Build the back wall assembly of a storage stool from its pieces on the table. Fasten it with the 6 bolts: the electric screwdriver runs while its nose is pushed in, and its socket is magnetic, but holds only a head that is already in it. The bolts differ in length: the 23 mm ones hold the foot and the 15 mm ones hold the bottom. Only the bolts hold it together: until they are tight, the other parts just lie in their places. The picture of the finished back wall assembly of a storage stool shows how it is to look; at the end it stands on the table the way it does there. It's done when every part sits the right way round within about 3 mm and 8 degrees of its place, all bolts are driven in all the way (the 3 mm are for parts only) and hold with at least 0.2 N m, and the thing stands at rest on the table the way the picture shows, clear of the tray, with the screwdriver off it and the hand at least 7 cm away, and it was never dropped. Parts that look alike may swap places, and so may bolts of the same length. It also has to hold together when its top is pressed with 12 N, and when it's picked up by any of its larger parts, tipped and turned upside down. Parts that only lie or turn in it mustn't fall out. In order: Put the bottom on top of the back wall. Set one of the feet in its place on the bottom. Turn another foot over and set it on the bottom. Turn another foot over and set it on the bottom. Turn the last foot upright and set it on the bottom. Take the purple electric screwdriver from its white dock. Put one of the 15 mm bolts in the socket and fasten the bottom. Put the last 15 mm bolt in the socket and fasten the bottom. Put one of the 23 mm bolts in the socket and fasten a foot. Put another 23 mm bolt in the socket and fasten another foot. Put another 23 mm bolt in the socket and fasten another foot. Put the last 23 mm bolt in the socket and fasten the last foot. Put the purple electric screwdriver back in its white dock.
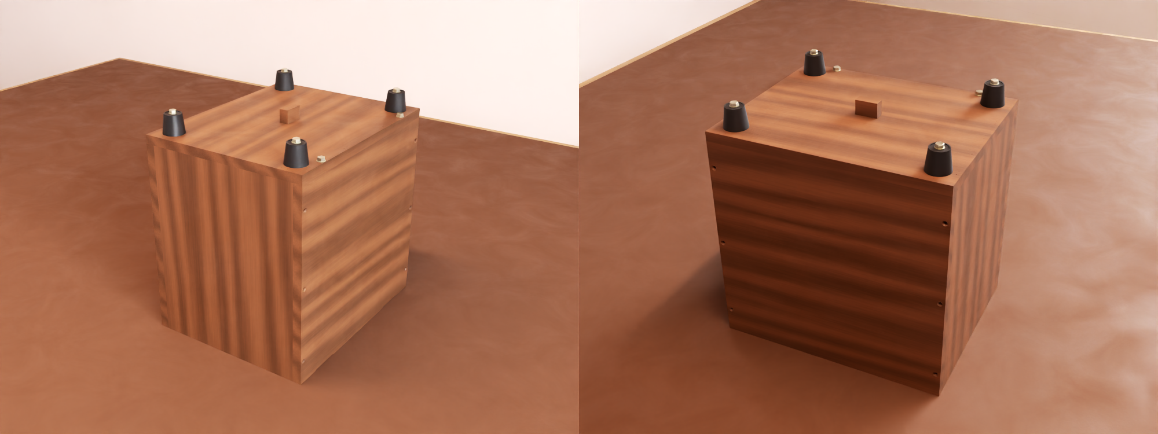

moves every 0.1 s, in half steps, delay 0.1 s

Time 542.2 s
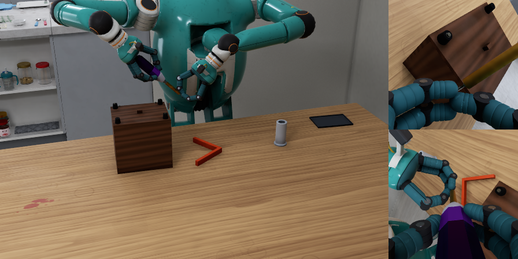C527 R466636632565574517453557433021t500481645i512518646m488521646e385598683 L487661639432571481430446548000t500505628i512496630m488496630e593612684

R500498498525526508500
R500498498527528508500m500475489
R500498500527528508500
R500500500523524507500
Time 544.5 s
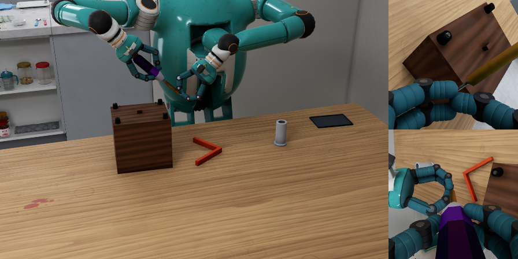C527 R465635631564574520433567467021t500481645i512518646m488520646e386598682 L487661639432571481430447548000t500505628i512496630m488496630e593612684

hold
hold
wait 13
L500502500
Lt500500499i500500499m500500499
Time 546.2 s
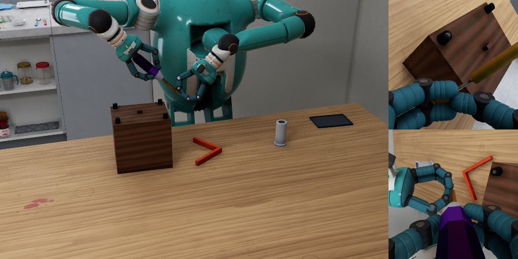C527 R465634631563575521433566467021t500481645i512518646m488520646e387598681 L487661639432571481430447548000t500505628i512496630m488496630e593612684

Lt500503500i500497500m500496500
Lt500506501i500494501m500494501
Li500494501m500494501
Lt500504501
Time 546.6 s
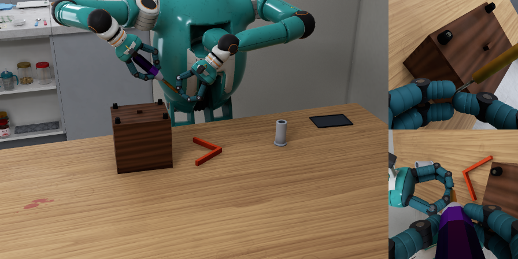C527 R465634631563575521433566467021t500481645i512518646m488520646e387598681 L487661639432571481430447548002t500510629i512491630m488491630e593612684

Lt500503500i500497500m500497500
Lt500504500i500496500m500496500
hold
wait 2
L502498502
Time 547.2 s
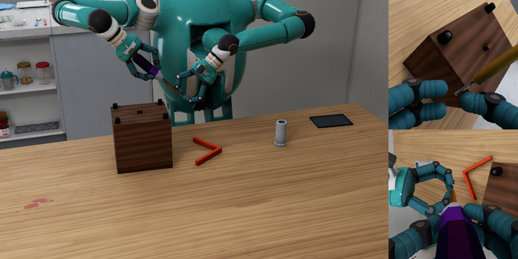C527 R465634631563575521433566467021t500481645i512518646m488520646e387598681 L487661639432571481430446548011t500515629i512487630m488487630e593612684

hold
L508500503
R498496500 L511502506
R492490497 L519500507501500494500
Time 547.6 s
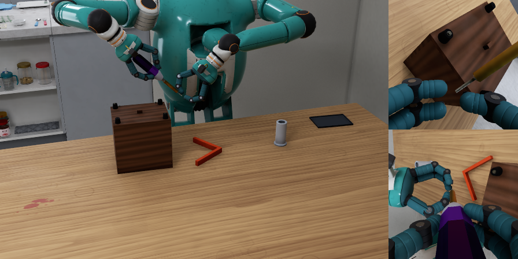C527 R464634631563575521433566467021t500481645i512518646m488520646e387598681 L488661639432571481430447548011t500515629i512486630m488486630e594612684

R486484496499500504500 L529496506504500486500
R475478490496500512500 L541490508508500473500
R466476483493500521500e509480495 L553490511512500459500
R457474474489500533500 L567484515515500448500
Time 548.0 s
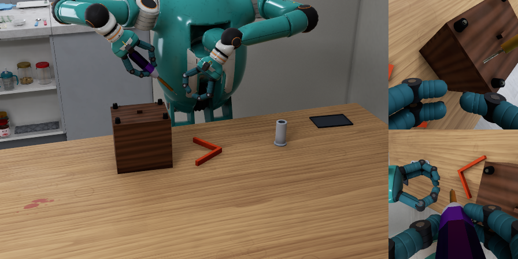C527 R460631629559579520429562465021t500481645i512518646m488520646e387597681 L496660641444581484423456546011t500515629i512486630m488486630e595607685

R448476465488500543500 L576480517518500440500
R439482459487500549500 L574480516518500442500
R433486456485500550500 L567484515515500448500
R439494459483500550500 L551488513512502459500e462458501
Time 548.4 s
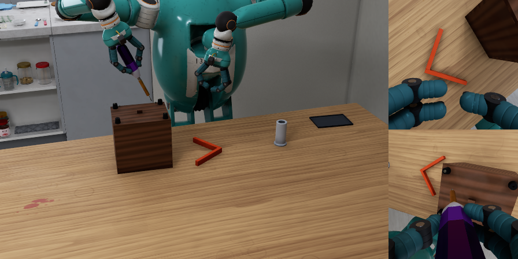C527 R447627622531594512414533461021t500481645i512518646m488520646e392593676 L513657645482598495410485541012t500515629i512486630m488486630e589592685

R450504467485500546500 L533492509508502471500
R467510477489500539500 L518496504504500482500
R480514487492500529500i500479492
R491508495494500515500
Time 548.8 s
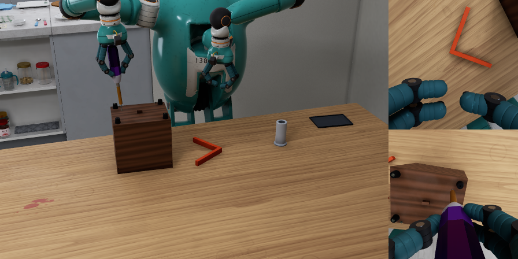C527 R437628615500600503409501460021t500481645i512518646m488520646e396591672 L519655646500600500409500541011t500515629i512486630m488486630e583586685

R496502499497500506500
hold
R500500500
hold
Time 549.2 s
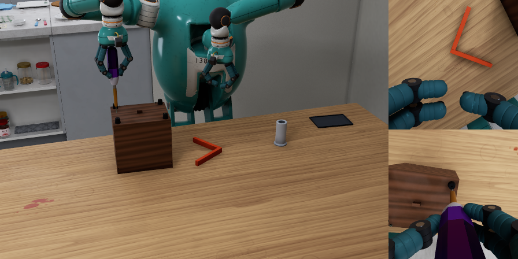C527 R436629615495600501409496460021t500481645i512518646m488520646e397591672 L519655646501600500409501541011t500515629i512486630m488486630e582586685

L500500500
hold
Ri500479491
hold
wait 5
